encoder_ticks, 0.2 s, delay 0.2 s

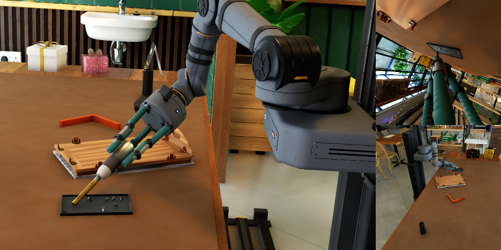R joints -55 120 67 91 28 89 -77, 477 -22 83, 53 71 -46, -52 -15 -84, 37. Torso joints 722. Base. Camera 337 1227 528, -1 -96 -28, -100 -1 6
1427,3409,2808,3082,2368,3062,1171,37,722,0,0,2048

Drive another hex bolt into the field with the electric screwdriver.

1415,3401,2813,3087,2388,3056,1167,20,722,0,0,2048
